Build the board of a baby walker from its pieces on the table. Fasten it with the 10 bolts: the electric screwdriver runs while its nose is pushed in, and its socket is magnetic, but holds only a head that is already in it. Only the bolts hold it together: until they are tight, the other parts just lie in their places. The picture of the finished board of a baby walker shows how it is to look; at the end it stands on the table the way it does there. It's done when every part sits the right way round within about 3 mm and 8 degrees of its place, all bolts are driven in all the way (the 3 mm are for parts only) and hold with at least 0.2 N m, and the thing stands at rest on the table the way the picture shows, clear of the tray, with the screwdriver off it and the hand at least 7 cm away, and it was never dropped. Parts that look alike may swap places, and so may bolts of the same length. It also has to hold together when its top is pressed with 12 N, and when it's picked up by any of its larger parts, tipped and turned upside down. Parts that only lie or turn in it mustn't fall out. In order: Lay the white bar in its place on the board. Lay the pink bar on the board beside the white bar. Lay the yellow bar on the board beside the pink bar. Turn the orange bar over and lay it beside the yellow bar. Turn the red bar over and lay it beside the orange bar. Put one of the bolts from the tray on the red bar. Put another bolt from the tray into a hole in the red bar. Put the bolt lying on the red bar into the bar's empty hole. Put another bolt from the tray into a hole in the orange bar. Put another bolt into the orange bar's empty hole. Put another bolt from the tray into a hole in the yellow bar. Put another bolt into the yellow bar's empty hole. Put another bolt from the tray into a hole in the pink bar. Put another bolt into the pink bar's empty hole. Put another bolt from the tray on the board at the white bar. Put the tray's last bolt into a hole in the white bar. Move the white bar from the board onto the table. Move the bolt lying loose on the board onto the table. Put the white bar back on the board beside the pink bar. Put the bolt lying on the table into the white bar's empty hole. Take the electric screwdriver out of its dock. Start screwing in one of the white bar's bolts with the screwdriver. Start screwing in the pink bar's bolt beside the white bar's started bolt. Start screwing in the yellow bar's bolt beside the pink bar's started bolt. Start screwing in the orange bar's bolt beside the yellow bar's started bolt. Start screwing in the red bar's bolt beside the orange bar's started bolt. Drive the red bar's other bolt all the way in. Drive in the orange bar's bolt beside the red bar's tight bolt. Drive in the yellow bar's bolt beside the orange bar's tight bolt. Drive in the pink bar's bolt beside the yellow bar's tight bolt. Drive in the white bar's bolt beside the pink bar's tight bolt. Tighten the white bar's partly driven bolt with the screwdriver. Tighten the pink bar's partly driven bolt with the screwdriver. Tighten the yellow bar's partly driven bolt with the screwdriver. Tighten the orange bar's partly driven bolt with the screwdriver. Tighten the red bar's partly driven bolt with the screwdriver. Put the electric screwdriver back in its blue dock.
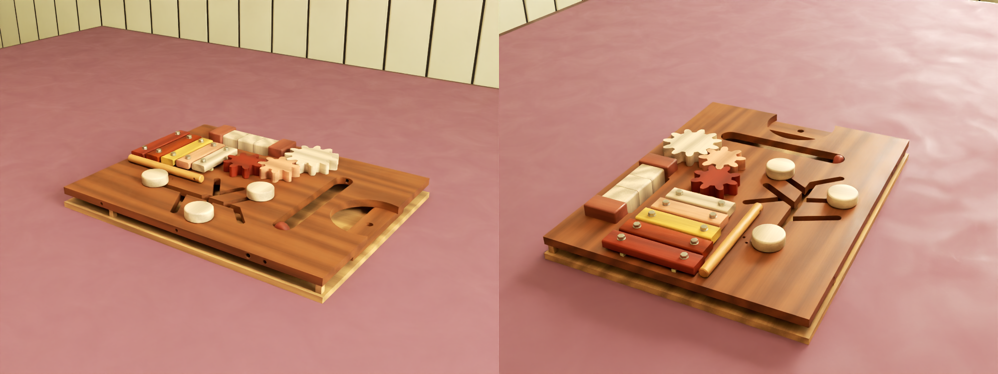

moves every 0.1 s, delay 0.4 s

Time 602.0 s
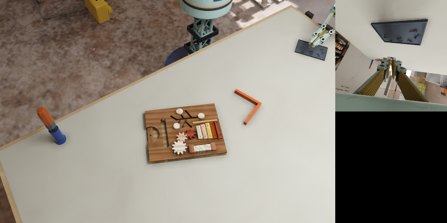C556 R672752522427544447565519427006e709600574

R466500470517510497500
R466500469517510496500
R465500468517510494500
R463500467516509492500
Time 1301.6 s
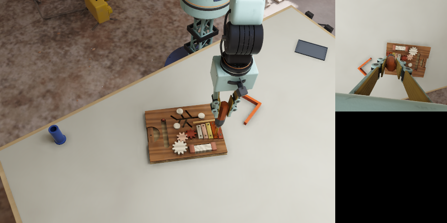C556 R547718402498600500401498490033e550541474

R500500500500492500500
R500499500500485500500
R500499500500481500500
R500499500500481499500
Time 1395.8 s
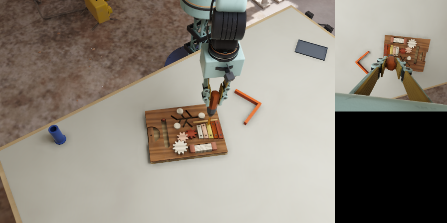C556 R540719414500600499401500490033e545535479

hold
hold
hold
hold
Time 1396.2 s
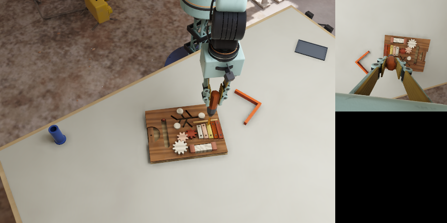C556 R541719414500600498401500490033e545535479

hold
hold
R500500500
hold
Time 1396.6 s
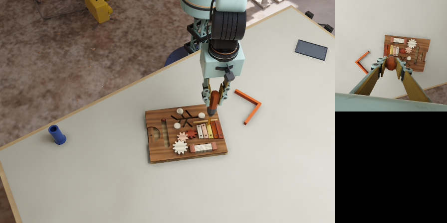C556 R540719414500600498401500490033e545535479

R500501500
hold
hold
hold
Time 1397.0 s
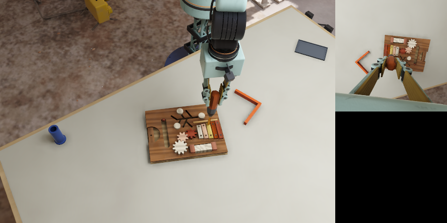C556 R540719414500600498401500490033e545535479

R500500500
hold
hold
hold
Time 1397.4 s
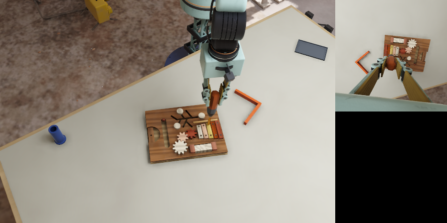C556 R540719414500600498401500490033e545535479

hold
hold
hold
hold
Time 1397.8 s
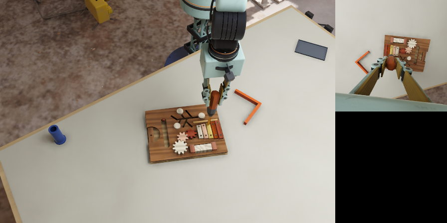C556 R540719414500600498401500490033e545535479

hold
hold
hold
hold
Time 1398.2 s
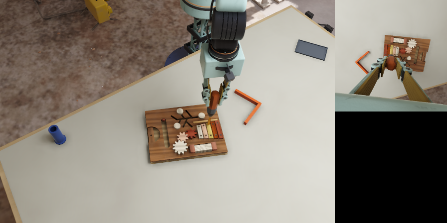C556 R541719414500600498401500490033e545535479

hold
hold
hold
R500499500
R500498500
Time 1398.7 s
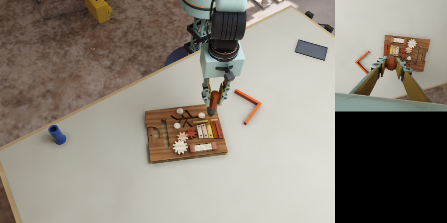C556 R540719414500600498401500490033e545535479

hold
hold
R500499500
R500500500
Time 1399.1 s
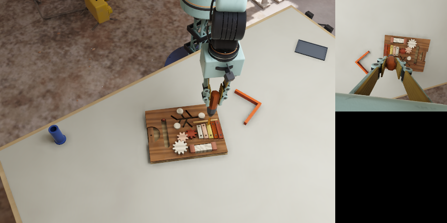C556 R540719414500600498401500490033e545535479

R500501500
R500501500
hold
R500500500
hold
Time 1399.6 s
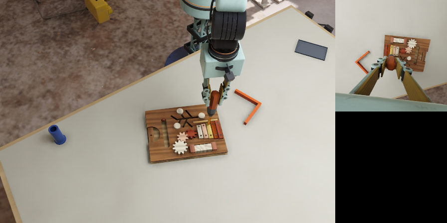C556 R541719414500600498401500490033e545535479

R500500500
hold
hold
hold
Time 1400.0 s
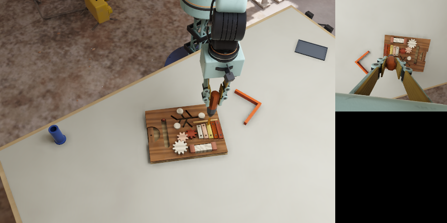C556 R540719414500600499401500490033e545535479

hold
hold
hold
hold
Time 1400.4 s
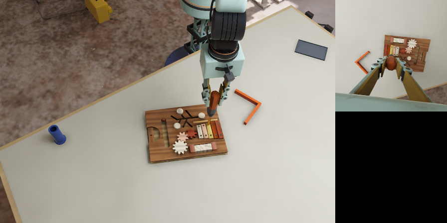C556 R541719414500600498401500490033e545535479

hold
hold
hold
hold
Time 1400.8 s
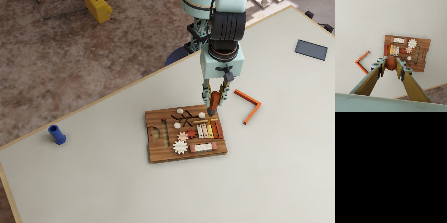C556 R540719415500600499401500490033e545535479

hold
hold
hold
hold
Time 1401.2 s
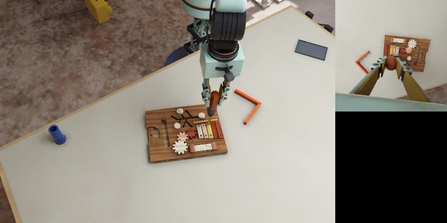C556 R540719414500600498400500490033e545535479

R500502500
hold
R499503501
hold
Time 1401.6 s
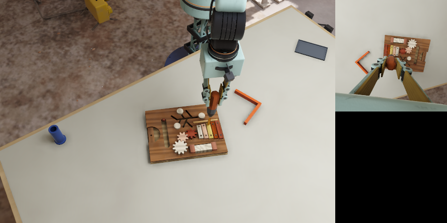C556 R540719414500600498401500490033e545535479

R500503501
R500502500
hold
R500503500
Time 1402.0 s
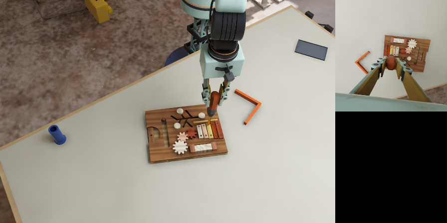C556 R540719414500600498401500490033e544535479

hold
hold
hold
R500503501
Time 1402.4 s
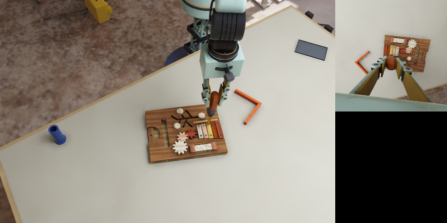C556 R540719414500600498401500490033e545535479

hold
hold
hold
hold
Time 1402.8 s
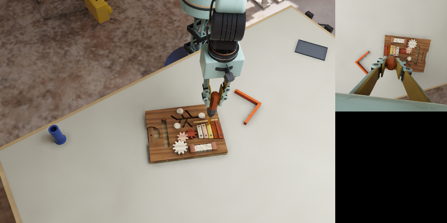C556 R541719414501600498401500490033e544535479

R499503500
hold
hold
R500503501
